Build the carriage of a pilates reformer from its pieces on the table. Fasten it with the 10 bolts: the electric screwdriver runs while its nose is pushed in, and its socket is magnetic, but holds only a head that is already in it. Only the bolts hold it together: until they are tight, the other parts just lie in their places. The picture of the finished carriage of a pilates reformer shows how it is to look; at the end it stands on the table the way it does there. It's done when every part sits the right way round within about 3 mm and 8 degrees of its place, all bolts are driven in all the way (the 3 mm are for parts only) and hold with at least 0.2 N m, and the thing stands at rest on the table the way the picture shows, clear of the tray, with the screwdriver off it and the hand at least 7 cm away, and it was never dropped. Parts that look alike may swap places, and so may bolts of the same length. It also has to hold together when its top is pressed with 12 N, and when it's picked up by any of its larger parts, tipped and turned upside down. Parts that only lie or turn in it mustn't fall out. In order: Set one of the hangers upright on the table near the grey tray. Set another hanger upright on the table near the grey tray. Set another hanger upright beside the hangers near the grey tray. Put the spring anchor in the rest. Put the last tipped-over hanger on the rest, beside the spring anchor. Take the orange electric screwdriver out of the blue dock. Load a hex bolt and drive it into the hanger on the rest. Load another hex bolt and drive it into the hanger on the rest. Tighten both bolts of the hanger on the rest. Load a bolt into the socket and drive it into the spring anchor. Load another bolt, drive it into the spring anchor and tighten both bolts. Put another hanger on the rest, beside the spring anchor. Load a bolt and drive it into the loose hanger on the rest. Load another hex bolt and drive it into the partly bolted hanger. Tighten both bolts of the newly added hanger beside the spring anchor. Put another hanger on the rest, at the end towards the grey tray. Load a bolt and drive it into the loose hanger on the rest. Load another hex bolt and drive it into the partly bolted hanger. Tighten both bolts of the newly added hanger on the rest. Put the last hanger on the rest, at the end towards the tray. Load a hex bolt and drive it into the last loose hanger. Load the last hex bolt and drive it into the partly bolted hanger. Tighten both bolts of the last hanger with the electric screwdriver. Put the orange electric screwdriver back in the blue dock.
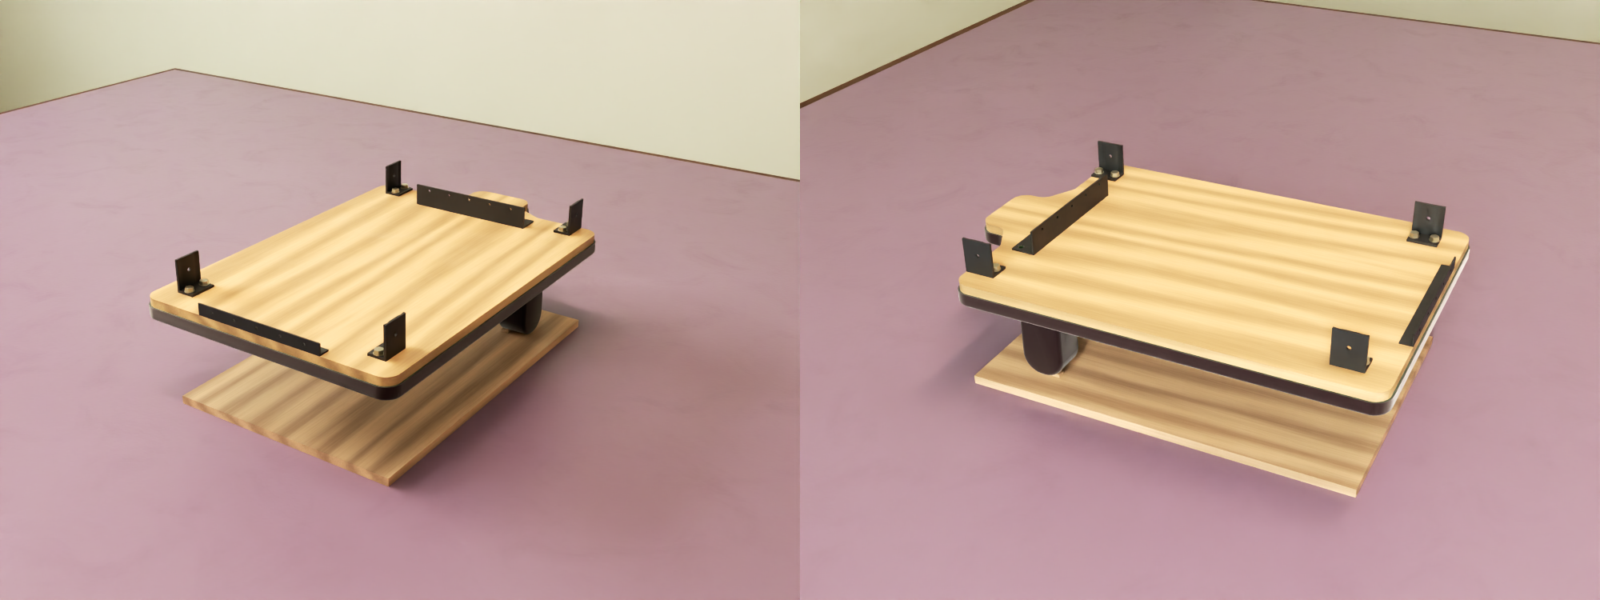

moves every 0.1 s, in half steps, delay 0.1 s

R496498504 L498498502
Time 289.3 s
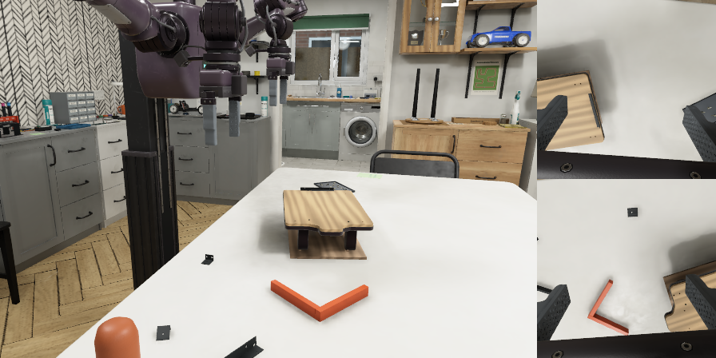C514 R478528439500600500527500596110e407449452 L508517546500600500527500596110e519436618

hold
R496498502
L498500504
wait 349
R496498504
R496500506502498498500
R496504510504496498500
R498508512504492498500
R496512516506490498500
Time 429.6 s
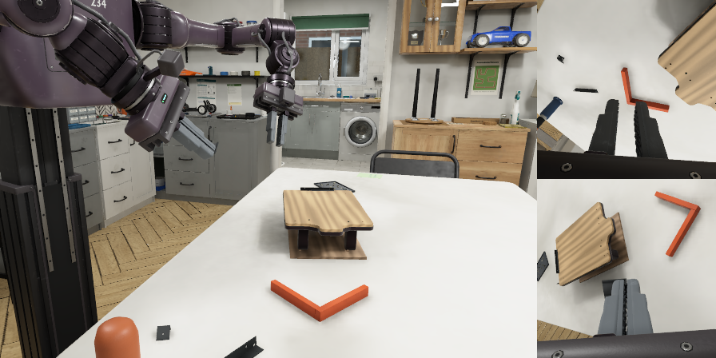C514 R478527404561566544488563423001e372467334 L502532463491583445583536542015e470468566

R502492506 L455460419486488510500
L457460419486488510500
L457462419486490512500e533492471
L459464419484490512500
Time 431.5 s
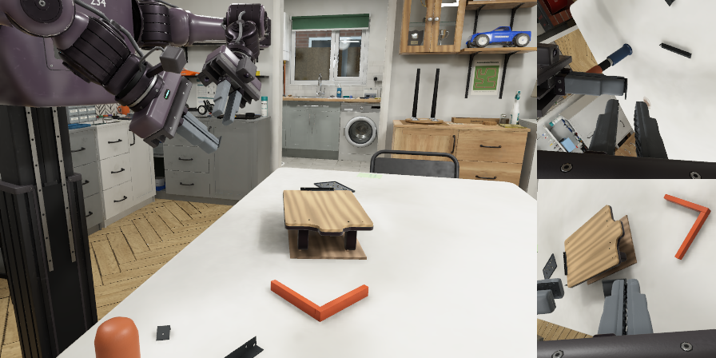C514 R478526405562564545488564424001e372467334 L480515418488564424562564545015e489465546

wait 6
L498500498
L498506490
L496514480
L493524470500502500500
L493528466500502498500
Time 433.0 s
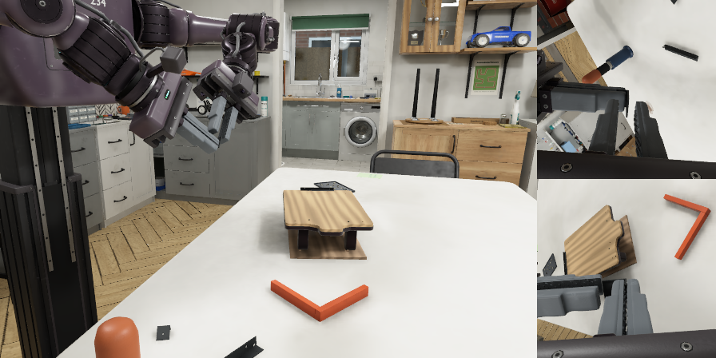C514 R478526405562564545488564424001e372467334 L479523409488564424563564544015e494468536

hold
L500500500
L500500500498500500485
hold
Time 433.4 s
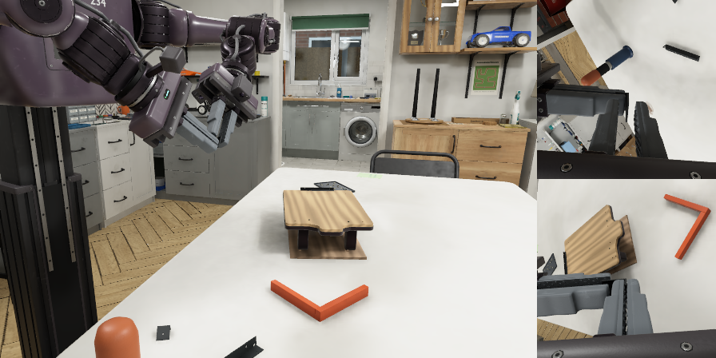C514 R478526405562564545488564424001e372467334 L479524408488564424563564544015e495469535

L498498502
hold
hold
hold
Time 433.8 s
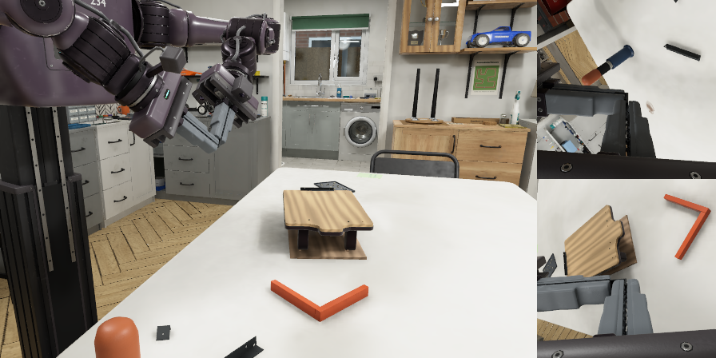C514 R478526405562564545488564424001e372467334 L479524408488564424563564544001e495469535

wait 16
R498500502500500500514
R498500502500500500507
hold
hold
hold
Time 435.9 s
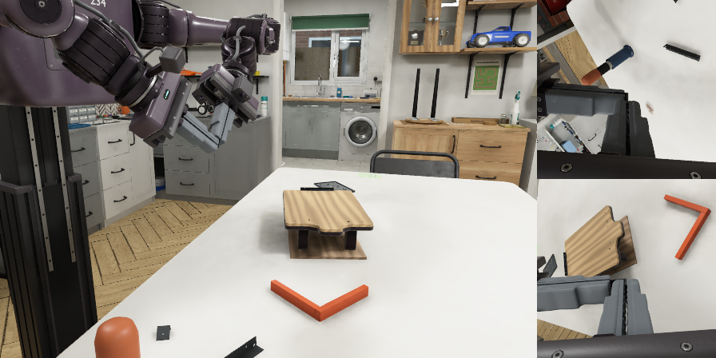C514 R478526405562564545488564424007e372467334 L479524408488564424563564544001e495469535

hold
R496496500
R494494498
R490490496
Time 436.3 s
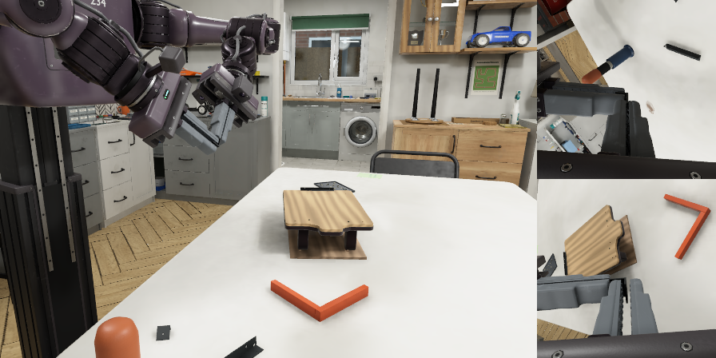C514 R478525404562564545488564424007e371467334 L479524408488564424563564544001e495469535

R484484492
R478478486
R470468479 L498500504
R460462473 L502502512502500498500
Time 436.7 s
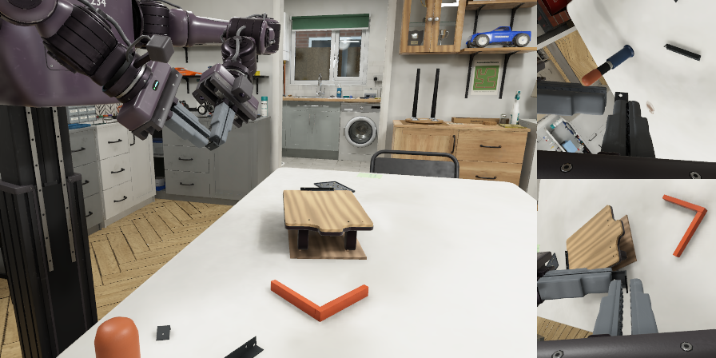C514 R473521401562564545488564424007e364466334 L479524408488564424563564544001e495469535

R453456467 L508508526504502496500
R449458459 L517514544506506494500
R449468449 L525522566508508492500
R451478441 L531524579510508490500
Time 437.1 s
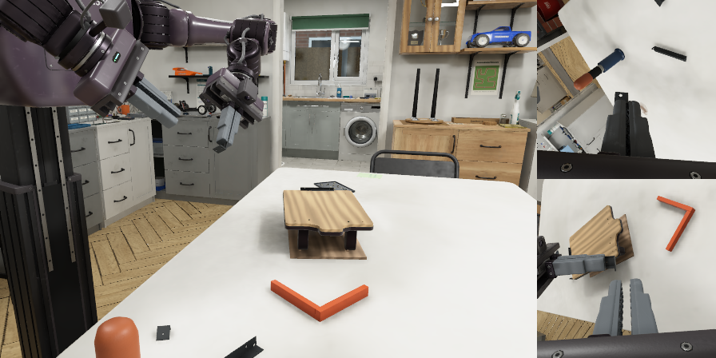C514 R463512391562564545488564424007e347465337 L483527417488567427568559544001e491469542

R455488437 L536528585512508490500e469490551
R459494439 L538528587514508488500
R465500447 L538530589514510488500
R475502460 L538530589514510490500
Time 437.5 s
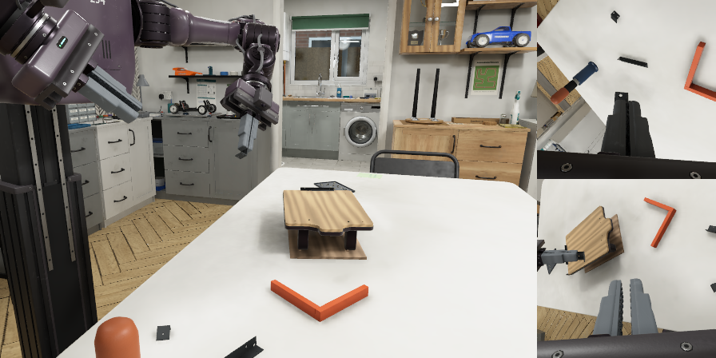C514 R454511378562564545488564424007e334465342 L491533436490575434575549544001e483467554

R486500480 L540530589514510490500
R494500492 L538530589512510490500
R498498498 L536530589512510490500
R498498500 L536530589514512490500
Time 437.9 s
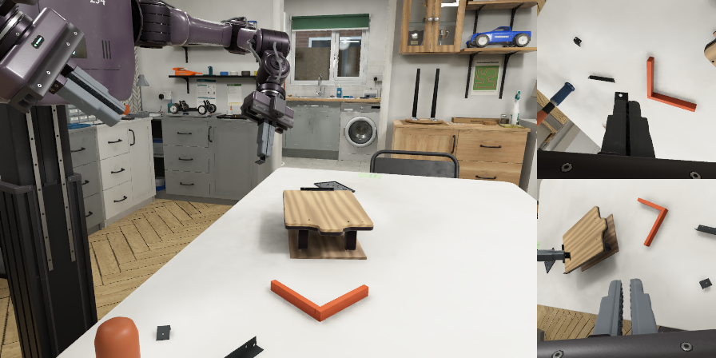C514 R452511375562564545488564424007e332466343 L500540456491581442582539542001e475467563

L538528589514512490500
L536530589514510492500
L534530587514510492500
L534530589514512492500
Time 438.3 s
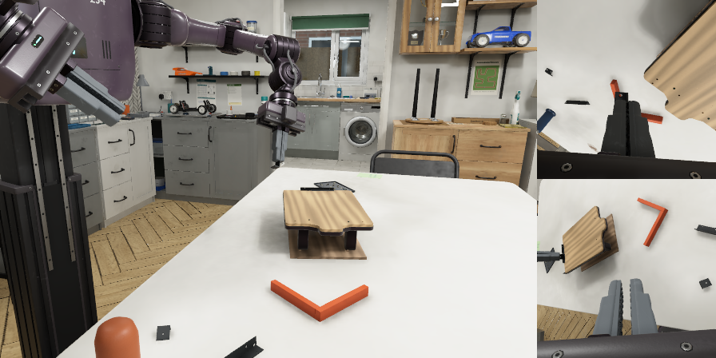C514 R452511375562564545488564424007e332466343 L507546473492586450587530539001e470467566

L538528593514512492500e486508510
L538528593514512492500
L536528591514512492500
L536530589514512492500
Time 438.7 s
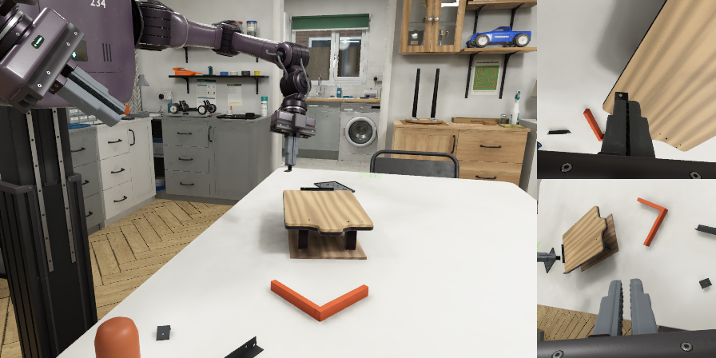C514 R452511375562564545488564424007e332467343 L516553496493592461593520532001e466468569

L536534589514512492500
L536534587514512492500
L536532585514512494500
L536532585514512494500
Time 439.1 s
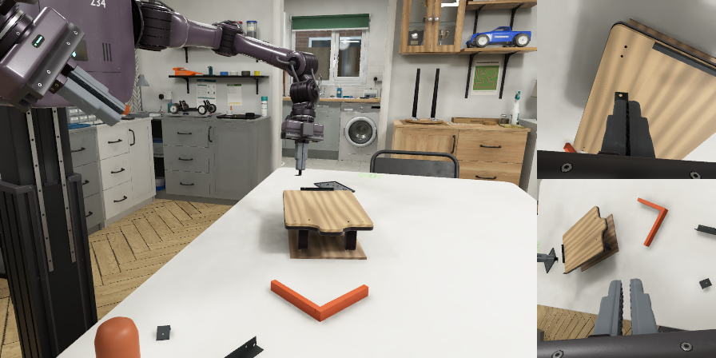C514 R452511375562564545488564424007e332467343 L525561515495596471596512524001e467468569

L534534587514514494500
L534534587514514494500
L536534587514512494500
L538534585516512494500e528504480
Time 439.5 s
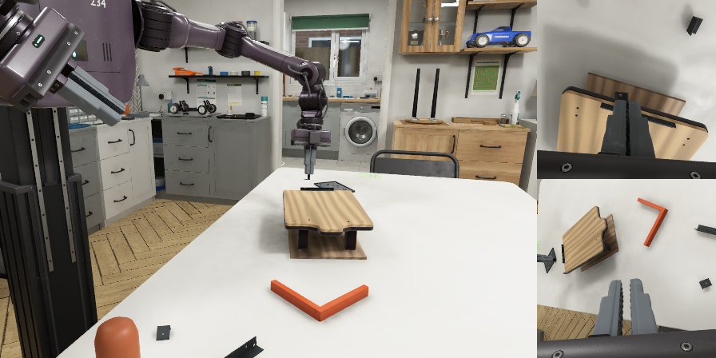C514 R452511375562564545488564424007e332467343 L533569535497598481599506515001e470469566

L536538585516512496500
L533544583514514496500
L531548581514514496500e535514467
L529546573514512496500
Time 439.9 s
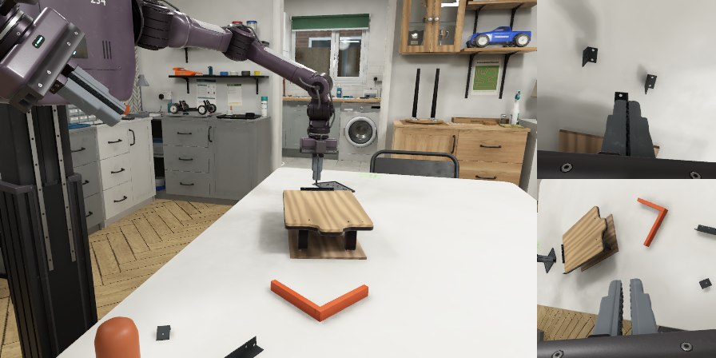C514 R452511375562564545488564424007e332466343 L540579553497600492600503505001e477472560

L527538558512510494500
L515536544510508496500
L508524528508506498500
L504514514
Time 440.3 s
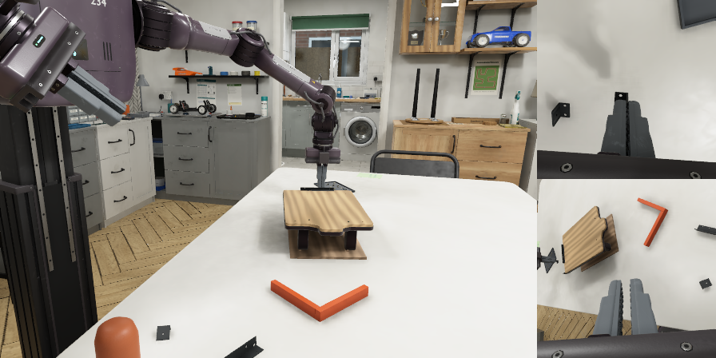C514 R452511375562564545488564424007e332466343 L545587564500600499600500499001e482476554

L500504504
hold
hold
L498498500
hold
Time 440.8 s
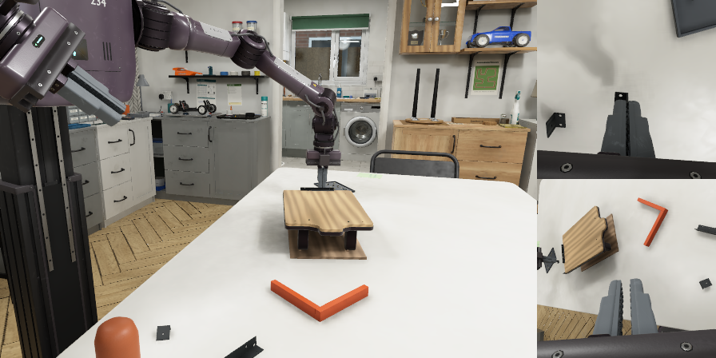C514 R452511375562564545488564424007e332466343 L546588564500600500600500499001e483477553

hold
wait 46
L498500498
L498502498
L498504498
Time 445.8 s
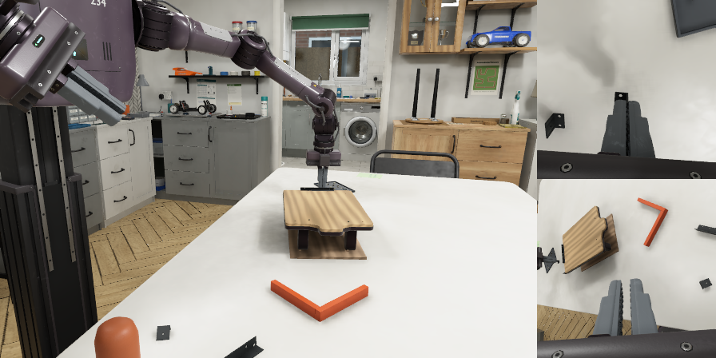C514 R452511375562564545488564424007e332466343 L546589564500600500600500499001e483477553

L498504500
L498504500
L498504498
L498504498
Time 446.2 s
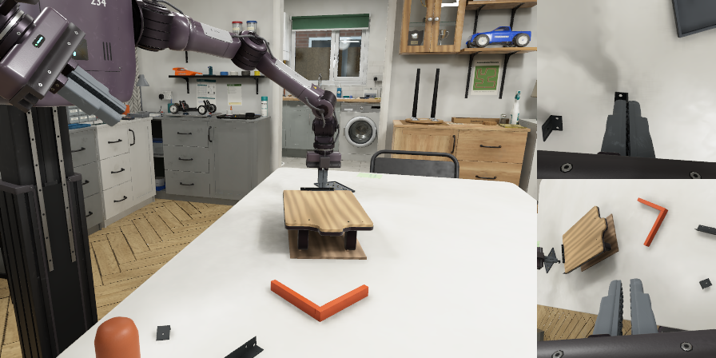C514 R452511375562564545488564424007e332466343 L546590564500600500600500499001e484478552

L498504500
L498504500
L498504498
L498502498
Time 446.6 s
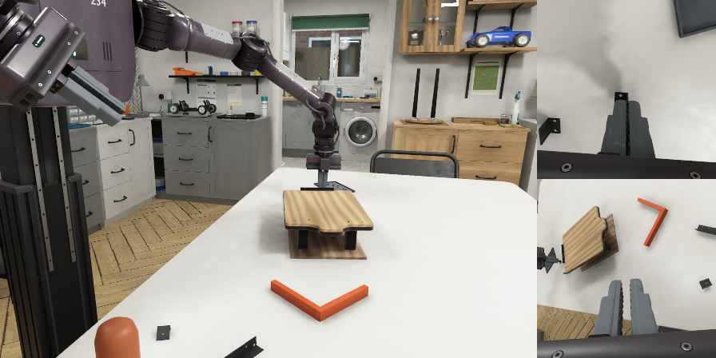C514 R452511375562564545488564424007e332466343 L546592564500600500600500499001e484479551

L498502498
L496502498
L496504500
L496504500
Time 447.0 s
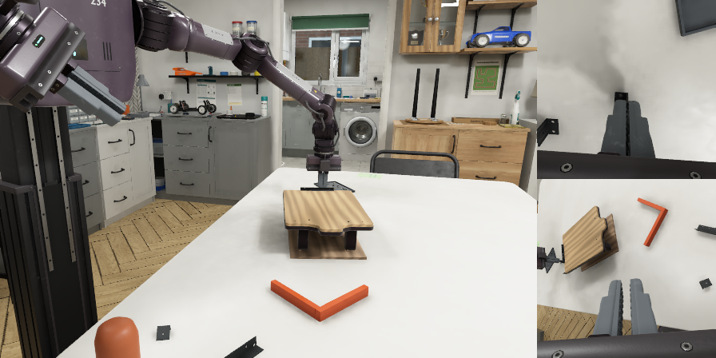C514 R452511375562564545488564424007e332466343 L546593564500600500600500499001e484480551

L498504500
L498502498
L496502498
L496502500
